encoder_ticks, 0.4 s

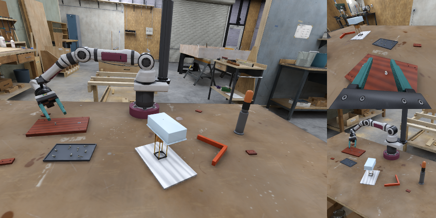R joints 92 81 49 1 129 4, 165 -394 62, 74 57 -35, 53 -82 -22, 53. Camera 910 -54 407, -91 16 -38, 15 99 7
3091,2973,2605,2064,3520,2097,53

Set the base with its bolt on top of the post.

2976,2935,2513,1817,3568,2083,80
